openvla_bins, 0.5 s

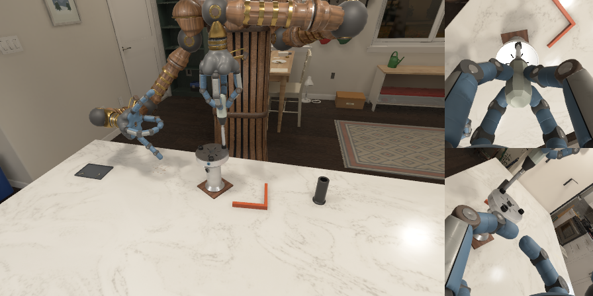R -249 -78 937, 96 19 -21, -28 51 -81, 9, tips 0 -14 163, 146 0 157, 0 14 163, -144 0 159. L -3 -160 837, 6 86 51, 98 5 -20, 27, tips 0 22 178, 24 0 178, 0 -24 178, -23 0 178. Base. Camera 1434, -5 -85 -53

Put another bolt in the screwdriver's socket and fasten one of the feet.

128 128 128 128 128 128 12 128 128 128 128 128 128 128 128 128 128 128 128 128 133 131 128 128 128 16 128 128 128 128 128 128 128 128 128 128 128 128 128 128 128
